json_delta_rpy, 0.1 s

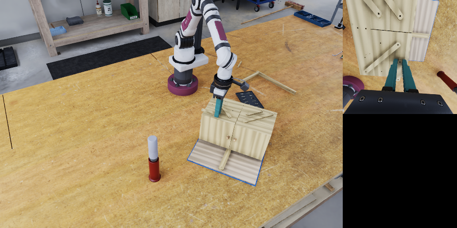R 418 -102 173, 0 0 -100, 55 -83 0, 13. Camera 1007 -669 880, -64 38 -67, 50 86 1

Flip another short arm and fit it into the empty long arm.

{"arm": {"grip": 0.34}}
